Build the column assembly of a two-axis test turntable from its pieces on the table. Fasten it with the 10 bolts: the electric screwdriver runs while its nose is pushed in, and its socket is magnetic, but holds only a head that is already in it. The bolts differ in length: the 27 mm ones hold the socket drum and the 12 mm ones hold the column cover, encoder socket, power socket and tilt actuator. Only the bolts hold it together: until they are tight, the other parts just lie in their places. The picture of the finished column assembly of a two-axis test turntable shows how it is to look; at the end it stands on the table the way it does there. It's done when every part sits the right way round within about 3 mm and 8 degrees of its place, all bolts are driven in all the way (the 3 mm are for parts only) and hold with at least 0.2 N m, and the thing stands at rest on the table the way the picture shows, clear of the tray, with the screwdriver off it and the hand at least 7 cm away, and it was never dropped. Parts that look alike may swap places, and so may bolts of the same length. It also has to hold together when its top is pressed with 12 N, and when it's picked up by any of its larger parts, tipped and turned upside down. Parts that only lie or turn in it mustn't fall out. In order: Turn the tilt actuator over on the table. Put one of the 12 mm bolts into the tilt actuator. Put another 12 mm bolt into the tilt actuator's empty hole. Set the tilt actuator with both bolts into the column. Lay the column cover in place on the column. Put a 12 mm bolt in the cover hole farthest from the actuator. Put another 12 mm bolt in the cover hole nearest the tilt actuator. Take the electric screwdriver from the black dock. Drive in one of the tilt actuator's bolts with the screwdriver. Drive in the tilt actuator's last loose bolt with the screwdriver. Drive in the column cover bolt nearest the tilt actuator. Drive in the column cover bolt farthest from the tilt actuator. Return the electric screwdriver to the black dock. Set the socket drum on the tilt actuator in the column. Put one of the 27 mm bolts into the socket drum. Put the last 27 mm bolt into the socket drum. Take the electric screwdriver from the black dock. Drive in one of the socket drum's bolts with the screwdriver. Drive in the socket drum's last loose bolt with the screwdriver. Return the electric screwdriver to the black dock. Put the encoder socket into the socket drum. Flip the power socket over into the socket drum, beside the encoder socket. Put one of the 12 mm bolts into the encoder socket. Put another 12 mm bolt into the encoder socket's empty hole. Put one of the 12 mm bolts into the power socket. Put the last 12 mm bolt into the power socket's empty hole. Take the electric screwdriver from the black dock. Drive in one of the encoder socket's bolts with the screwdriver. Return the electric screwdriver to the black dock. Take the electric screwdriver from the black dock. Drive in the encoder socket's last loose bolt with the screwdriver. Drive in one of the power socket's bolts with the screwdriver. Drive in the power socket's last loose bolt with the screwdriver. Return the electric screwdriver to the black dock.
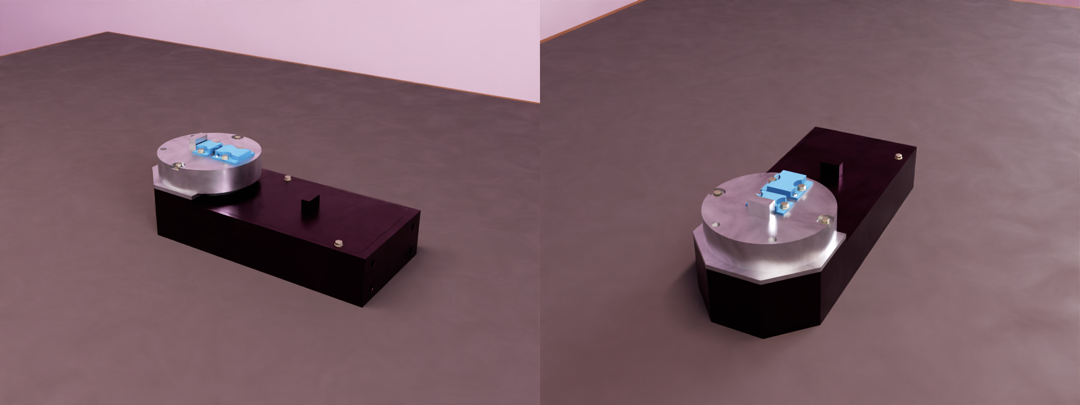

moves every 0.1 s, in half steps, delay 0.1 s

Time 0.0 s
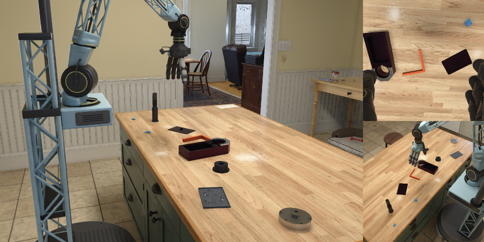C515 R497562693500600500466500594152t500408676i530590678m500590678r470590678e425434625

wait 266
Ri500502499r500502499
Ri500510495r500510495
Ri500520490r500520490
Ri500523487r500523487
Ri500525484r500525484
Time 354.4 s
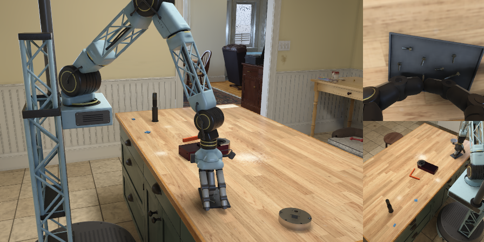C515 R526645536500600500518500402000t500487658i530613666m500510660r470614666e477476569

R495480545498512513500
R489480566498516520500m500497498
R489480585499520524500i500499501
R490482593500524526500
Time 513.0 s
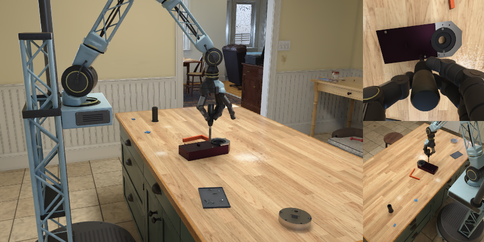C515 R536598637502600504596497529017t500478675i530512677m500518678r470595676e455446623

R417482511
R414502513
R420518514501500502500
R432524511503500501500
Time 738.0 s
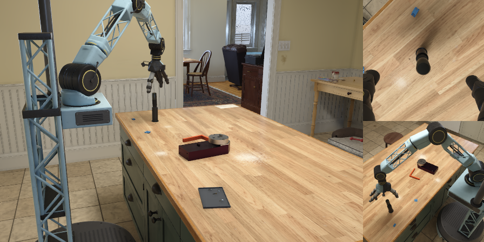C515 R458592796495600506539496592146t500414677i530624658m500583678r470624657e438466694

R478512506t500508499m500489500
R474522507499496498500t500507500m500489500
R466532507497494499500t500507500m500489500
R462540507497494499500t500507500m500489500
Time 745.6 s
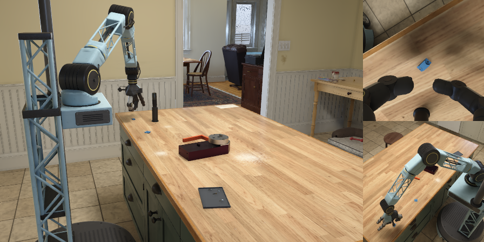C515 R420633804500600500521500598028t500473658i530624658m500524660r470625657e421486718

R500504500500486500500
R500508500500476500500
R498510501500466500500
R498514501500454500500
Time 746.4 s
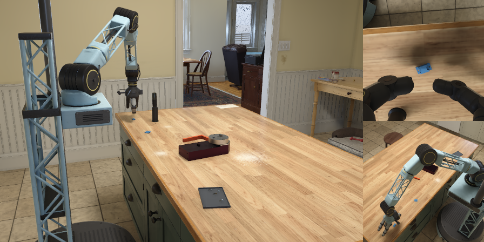C515 R420637805500600500473500596028t500473658i530624658m500524660r470625657e427490719

R497512499500460500500
R500506500500470500500
R500504500500480500500
R500504500
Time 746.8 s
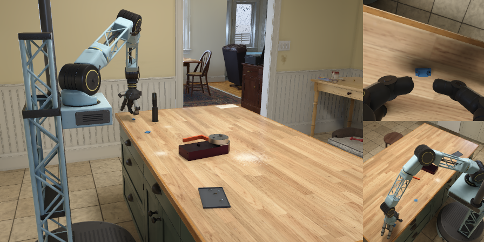C515 R419640805501600500444501583028t500473658i530624658m500524660r470625657e431493720

R497502499500498500500
hold
hold
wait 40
R502508499
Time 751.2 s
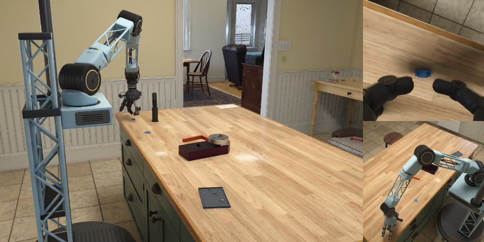C515 R419640805501600500441501581028t500473658i530624658m500524660r470625657e432494720

R502518499
R502530499
R500532500
R501526497502500499500
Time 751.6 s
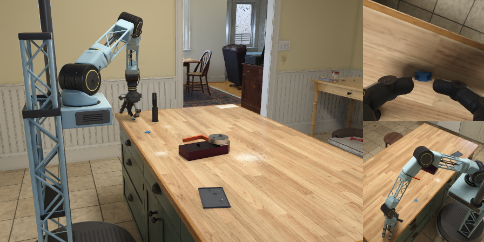C515 R420645805500600499441501581028t500473658i530624658m500524660r470625657e432496721

R501514497
R499504498
hold
hold
hold
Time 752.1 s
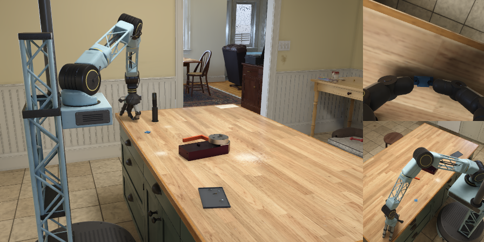C515 R419648804501600500441500581028t500473658i530624658m500524660r470625657e431498722

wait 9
Rt500504500m500497500
Rt500506500m500495500
hold
Rt500504500m500495500
Rt500503500m500495500
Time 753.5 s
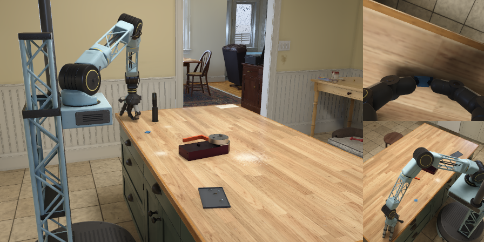C515 R419648804501600500441500581020t500477658i530624658m500520660r470625657e431498722

Rt500503500m500495500
Rt500503500m500495500
Rt500504500m500495500
Rt500500499m500499499
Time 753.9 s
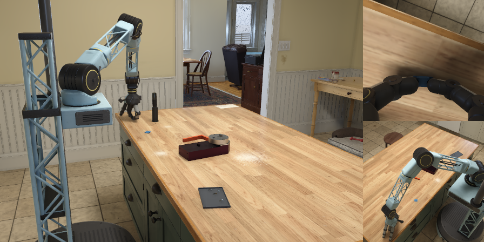C515 R419648804501600500441500581012t500480659i530624658m500516660r470625657e431498722

Rt500502498i500498501m500496497r500496503
Rt500502497i500493505m500494496r500493506
Ri500490508r500493506
Rt500504498i500492506m500494497r500492506
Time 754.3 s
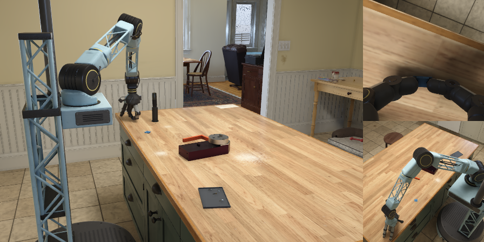C515 R419648804501600500441500581012t500480658i530616664m500515660r470620660e431498722

Ri500496503r500492506
Ri500497502r500492506
Rr500492505
Ri500498501r500492505
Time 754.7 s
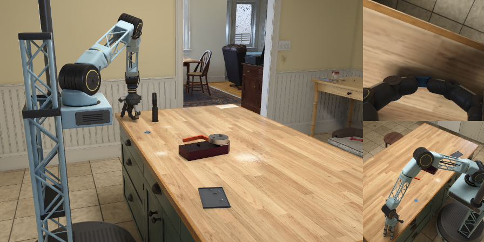C515 R419648805501600501441500581012t500480658i530610669m500515660r470611667e431498722

Ri500498501r500492505
R502500499r500492505
R502498499r500492505
R502494499r500492504
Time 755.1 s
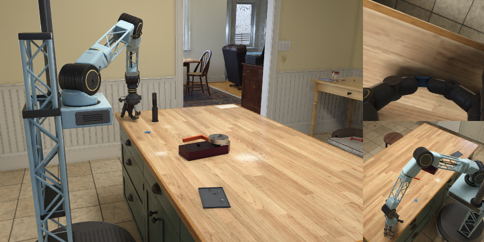C515 R419647805500600501441499581012t500480658i530606671m500515660r470605671e432498722

R501488497
R499486498r500495502
R500486500r500495502
R500490500
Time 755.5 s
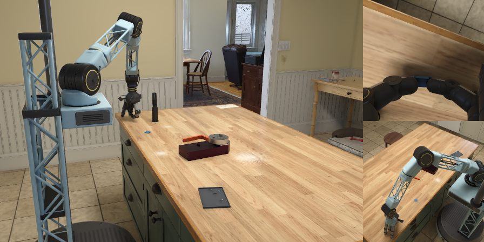C515 R419645804501600500441500581012t500480658i530603673m500515660r470598675e431496721

R500494500
hold
hold
hold
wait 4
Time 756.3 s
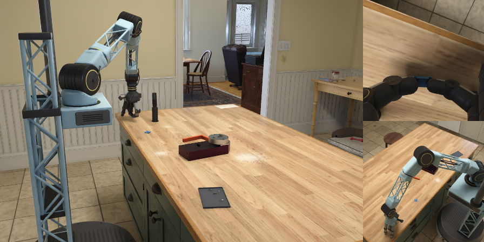C515 R419644805501600500441500581012t500480658i530603674m500515660r470595676e431496721

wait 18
R502498499
R502492496
R508486490
R519480477
R532478461
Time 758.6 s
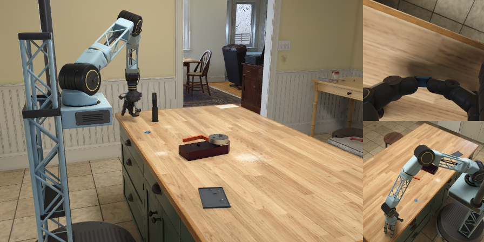C515 R421642803501600500441500581012t500480658i530603674m500515660r470595676e432494720

R547480447500502500500
R557484437
R564488428498502501500
R568490423498502501500
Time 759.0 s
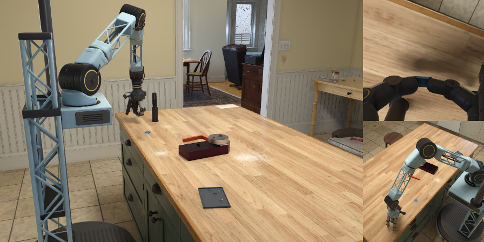C515 R431638792501600501441500581012t500480658i530603674m500515660r470595676e437486713

R569490422500504500500
R567490421
R567490421
R568490420498502501500
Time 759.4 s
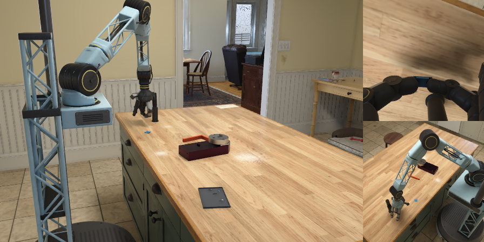C515 R445636775501600501443500582012t500480658i530603674m500515660r470595676e445479702

R567490421
R563490423
R562492422499502498500
R565490422499504498500
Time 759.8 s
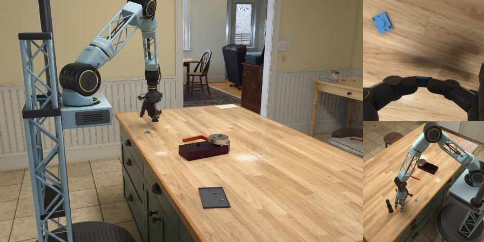C515 R459634759501600501444500583012t500480658i530603674m500515660r470595676e452473691

R568490423
R569490422498502501500
R565492422498502501500
R562492422500504500500
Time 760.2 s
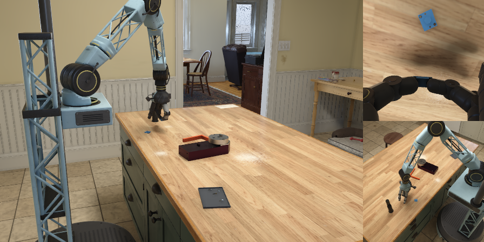C515 R473632742501600500445500584012t500480658i530603674m500515660r470595676e458468680

R565492422
R569490422499502498500e532490438
R569492422497502499500
R567492421
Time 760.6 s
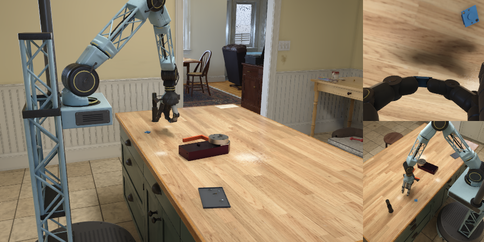C515 R487631726502600501447500585012t500480658i530603674m500515660r470595676e465465667

R567490421500502500500
R567488421500504500500
R566490420
R566492420
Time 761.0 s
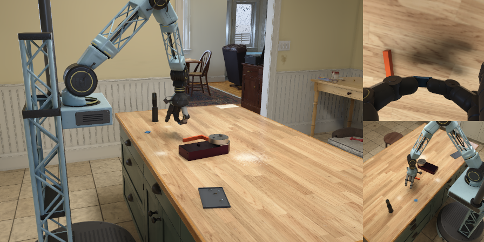C515 R501629709501600500449500586012t500480658i530603674m500515660r470595676e470463653

R568492423499502498500
R569490425499504498500
R565492427
R563494423500502500500
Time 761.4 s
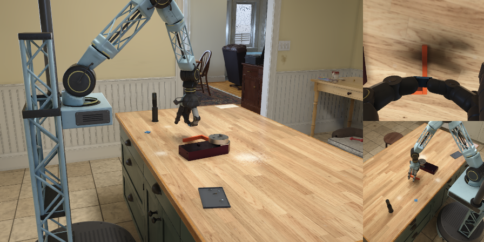C515 R515627693502600500450501587012t500480658i530603674m500515660r470595676e474463641

R564492421500502500500
R566490420
R569490422499502498500
R570490424499504498500
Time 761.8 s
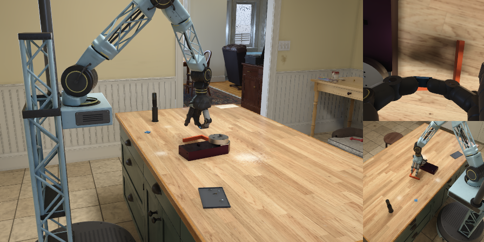C515 R529625676501600500451501587012t500480658i530603674m500515660r470595676e478464628

R567492426
R562494429
R554498439500502500500
R542502453
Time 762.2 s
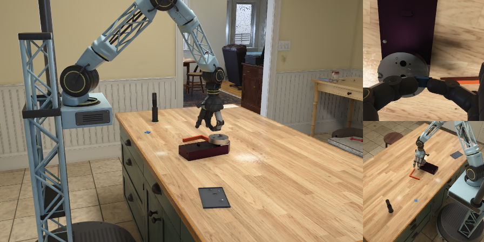C515 R543624661502600500452501588012t500480658i530603674m500515660r470595676e481466617

R527504472
R512506485
hold
R502500499
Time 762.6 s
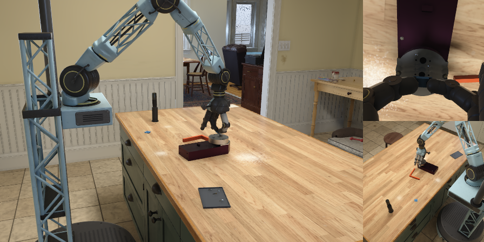C515 R547624656501600500453501588012t500480658i530603674m500515660r470595676e483469612

hold
hold
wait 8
R499502498
R499504498
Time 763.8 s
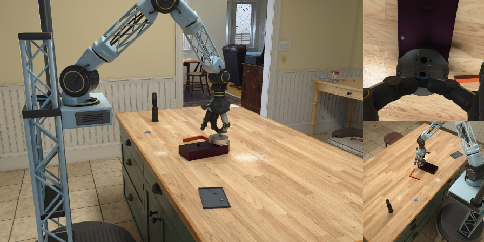C515 R548624656502600500453501588012t500480658i530603674m500515660r470595676e483469612

R498510497
R496514498
R496516498501500497500
R499512498
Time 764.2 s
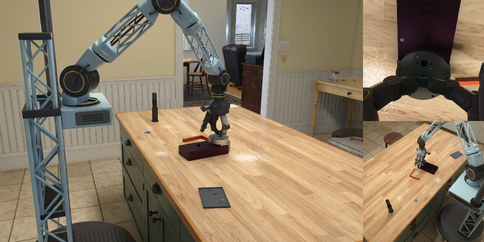C515 R547627655502600500453501588012t500480658i530603674m500515660r470595676e484469612

R500508500500500500500
R500506500499500503500
R499506503498500504500
R502504503498500504500
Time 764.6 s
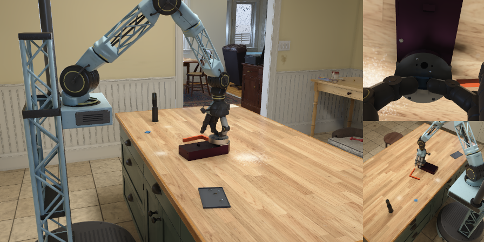C515 R547629655502600500453501588012t500480658i530603674m500515660r470595676e485470613

R505502504498500504500
R506502501
R500502500501500497500
R496500498505500490500
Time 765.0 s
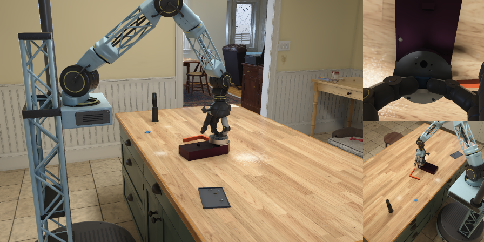C515 R548629656500600498453501588012t500480658i530603674m500515660r470595676e486472613

R495498496507500489500
R495498496
R499502498498500501500
R503502501495500508500
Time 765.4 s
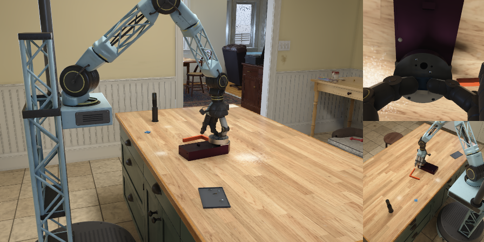C515 R547629655505600502453501588012t500480658i530603674m500515660r470595676e484470613

R505500504496500512500
R505498504496500509500
R502498503498500501500
R498500501501500494500
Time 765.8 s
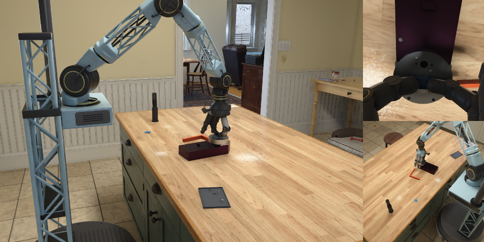C515 R548629656499600499453501588012t500480658i530603674m500515660r470595676e486472613

R496500498503500493500
R499502498
hold
R500502500
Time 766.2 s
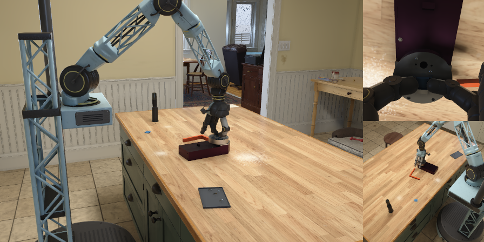C515 R548629655502600500453501588012t500480658i530603674m500515660r470595676e485471613

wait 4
Rt500503498i500503498m500496498
R499500498t500501500i500501499m500499500
Rt500499500i500501500m500501500
hold
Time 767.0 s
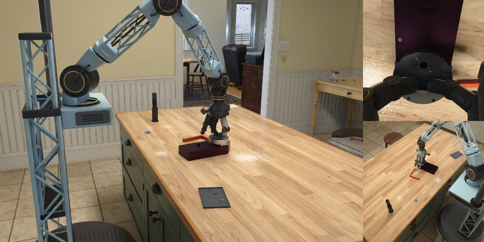C515 R547630655502600500453501588012t500480658i530600675m500515660r470595676e486471613

Rt500498500m500502500
Rt500497500i500508495m500504500r500509496
Rt500494500i500513491m500507500r500517491
Rt500496500i500511493r500517491
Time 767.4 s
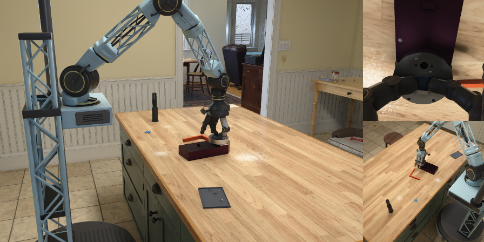C515 R547630655502600500453501588017t500478658i530606672m500518660r470599674e486471613

Ri500513490r500516489
Rm500502500r500514489
Ri500510492r500511491
Ri500506495r500508494
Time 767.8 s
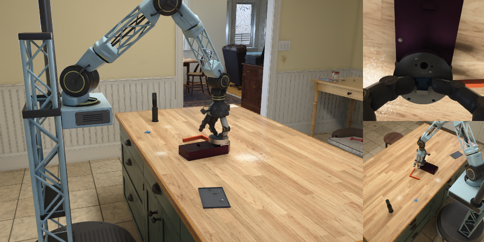C515 R547630655502600500453501588025t500474658i530620662m500523660r470618662e485471613

R500498500r500504497
R500490500
R500480500
R499468498i500501499r500502498
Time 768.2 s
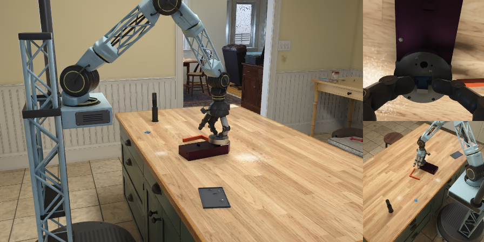C515 R547628655502600500453501588026t500474658i530624658m500523660r470623659e485471613

R499464498
R500468500
R499480503
R501490502
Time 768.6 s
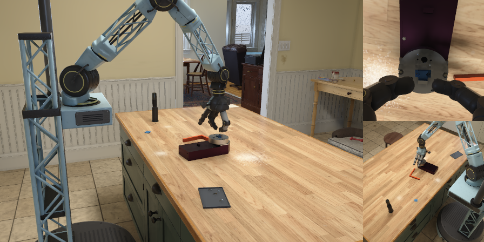C515 R547622655502600500453501588026t500474658i530625657m500523660r470623659e482467612

hold
hold
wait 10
R500506500
R500512500501502502500
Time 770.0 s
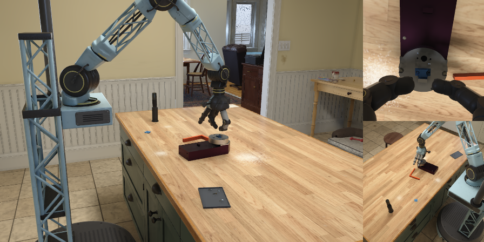C515 R547621655502600500453501588026t500474658i530625657m500523660r470623659e481466612

R500520500
R500526500499504503500
R500530500
R501526502
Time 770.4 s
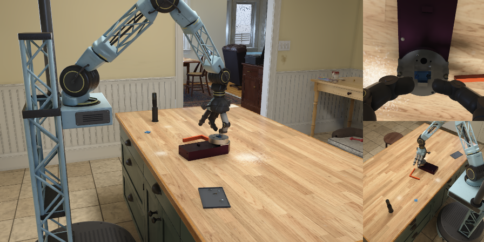C515 R547625655501600500454500589026t500474658i530625657m500523660r470623659e484469612

R501518502
R500512500
hold
hold
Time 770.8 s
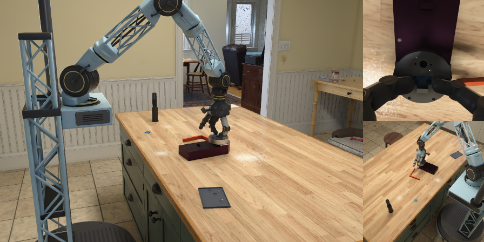C515 R548629655501600500455500589026t500474658i530625657m500523660r470623659e486472613

R500500500500502500500
hold
hold
hold
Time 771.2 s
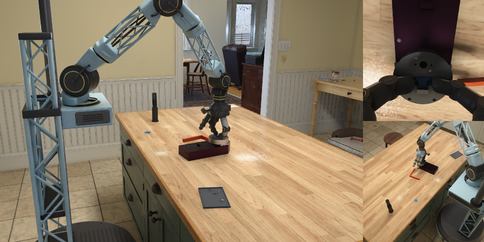C515 R548630655500600500456500590026t500474658i530625657m500523660r470623659e486472613

Rt500502500m500498500r500502498
Rt500505500m500495500
hold
Rt500505500m500495500
Rm500495500
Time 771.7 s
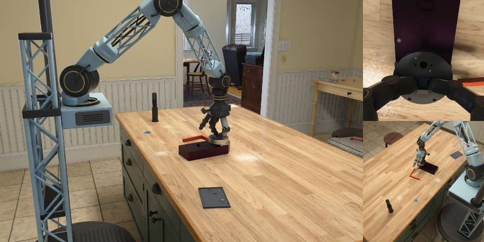C515 R548629655500600500456500590018t500478658i530625657m500519660r470622659e486472613

Rt500503500m500495500
Rt500504499m500495500
Rt500501499m500498500
Rt500501498i500498502m500497498r500501499
